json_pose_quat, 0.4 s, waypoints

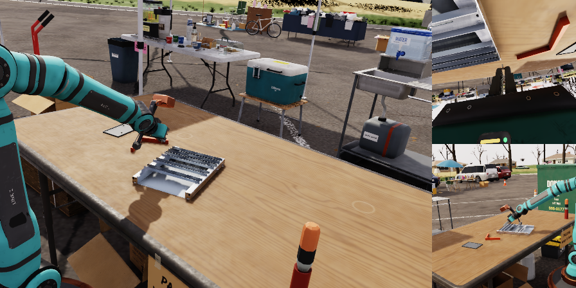R 677 173 94, 71 28 -65, -37 93 -1, 6. Base. Camera -182 -840 659, 70 59 -40, 67 -74 8
{"arm": {"position": [0.677, 0.173, 0.094], "rotation": [0.411, -0.174, 0.892, 0.076], "gripper": 0.006}, "base": [0.000, 0.000, 0.000]}

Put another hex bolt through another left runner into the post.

{"arm": {"position": [0.674, 0.157, 0.063], "rotation": [0.435, -0.154, 0.885, 0.068], "gripper": 0.000}}
